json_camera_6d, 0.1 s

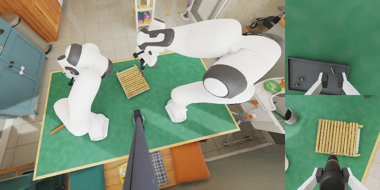R 0 -263 747, -33 54 78, -56 -78 30, 36. L -631 -138 964, -5 52 85, -96 -25 10, 18. Camera 887, 0 -36 -93
{"right": {"position": [0.000, -0.263, 0.747], "rotation": [-0.761, 0.334, -0.556, -0.557, -0.776, 0.297], "gripper": 0.036}, "left": {"position": [-0.631, -0.138, 0.964], "rotation": [-0.261, 0.814, -0.518, -0.964, -0.248, 0.096], "gripper": 0.018}}

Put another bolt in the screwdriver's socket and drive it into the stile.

{"right": {"position": [0.000, -0.263, 0.746], "rotation": [-0.761, 0.334, -0.556, -0.557, -0.776, 0.297], "gripper": 0.000}, "left": {"position": [-0.631, -0.137, 0.970], "rotation": [-0.203, 0.827, -0.524, -0.978, -0.193, 0.075], "gripper": 0.027}}
